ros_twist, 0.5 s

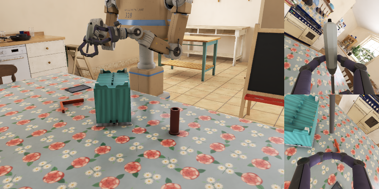R 456 -68 259, 64 30 -71, 66 -68 31, 0, tips 0 -5 130, 0 6 130. L 522 66 386, 88 -47 -2, -31 -60 74, 23, tips 0 20 145, 0 -20 146. Base. Camera 1268 1015 494, -72 -61 -33, -64 77 -1

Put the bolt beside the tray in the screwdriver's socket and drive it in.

right_twist: {linear: {x: 0.000, y: 0.001, z: 0.002}, angular: {x: 0.00, y: 0.00, z: 0.00}}
right_gripper: {position: 0.000}
right_thumb: {thumb_x: 0.000, thumb_y: 0.000, thumb_z: 0.000}
right_index: {index_x: 0.000, index_y: 0.000, index_z: 0.000}
left_twist: {linear: {x: -0.012, y: -0.020, z: -0.018}, angular: {x: -0.03, y: 0.06, z: -0.02}}
left_gripper: {position: 0.008}
left_thumb: {thumb_x: 0.000, thumb_y: 0.000, thumb_z: 0.000}
left_index: {index_x: 0.000, index_y: 0.000, index_z: 0.000}
cmd_vel: {linear: {x: 0.000, y: 0.000}, angular: {z: 0.000}}
